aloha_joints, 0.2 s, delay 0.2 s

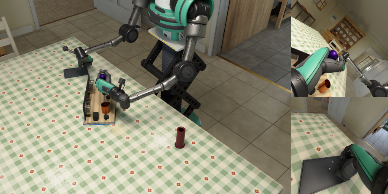R joints 26 -2 -2 69 -39 -113 141, 450 -317 21, 15 -26 -95, -78 -63 4, 8, tips 18 30 107, 18 64 108, 6 43 74, -10 40 66, -22 39 59. L joints 27 22 -25 65 128 -73 -16, 466 48 196, -51 -86 4, -85 50 -13, 0, tips 35 -64 103, 20 -37 69, 5 -36 69, -9 -31 64, -22 -30 62. Torso joints 318. Base. Camera 989 1219 1069, -43 -64 -63, -83 56 -1
[0.466, 0.378, -0.434, 1.140, 2.235, -1.279, -0.280, 0.00, 0.035, -0.064, 0.103, 0.020, -0.037, 0.069, 0.005, -0.036, 0.069, -0.009, -0.031, 0.064, -0.022, -0.030, 0.062, 0.447, -0.043, -0.036, 1.199, -0.683, -1.971, 2.464, 0.08, 0.018, 0.030, 0.107, 0.018, 0.064, 0.108, 0.006, 0.043, 0.074, -0.010, 0.040, 0.066, -0.022, 0.039, 0.059, 0.318, 0.000, 0.000, 0.000]

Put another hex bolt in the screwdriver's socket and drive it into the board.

[0.467, 0.382, -0.434, 1.149, 2.231, -1.275, -0.279, 0.00, 0.034, -0.065, 0.102, 0.021, -0.045, 0.056, 0.005, -0.043, 0.058, -0.010, -0.041, 0.054, -0.021, -0.039, 0.048, 0.417, 0.019, -0.105, 1.219, -0.624, -1.909, 2.404, 0.00, 0.019, 0.044, 0.101, 0.020, 0.051, 0.102, 0.006, 0.043, 0.071, -0.010, 0.040, 0.063, -0.021, 0.039, 0.057, 0.317, 0.000, 0.000, 0.000]
